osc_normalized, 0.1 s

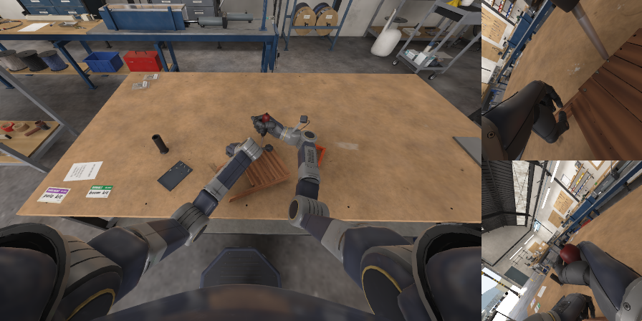R 605 -39 239, -23 97 3, 97 23 8, 0, tips 35 65 102, 20 38 68, 5 37 68, -10 32 64, -22 31 61. L 560 20 53, -5 17 -98, -95 -30 0, 1, tips 18 -35 106, 19 -59 108, 7 -43 74, -10 -40 66, -22 -39 59. Base. Head 0 55. Camera 107 -1 698, 57 0 -82, 0 -100 0

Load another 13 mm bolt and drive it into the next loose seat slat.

[-0.002, -0.002, -0.008, 0.000, 0.000, 0.000, 1.00, 0.000, 0.000, 0.000, 0.000, 0.000, 0.000, 0.000, 0.000, 0.000, 0.000, 0.000, 0.000, 0.000, 0.000, 0.000, 0.000, 0.000, 0.000, 0.000, 0.000, 0.000, 0.98, 0.000, 0.000, 0.000, 0.000, 0.000, 0.000, 0.000, 0.000, 0.000, 0.000, 0.000, 0.000, 0.000, 0.000, 0.000, 0.000, 0.000, 0.000, 0.000, 0.000]
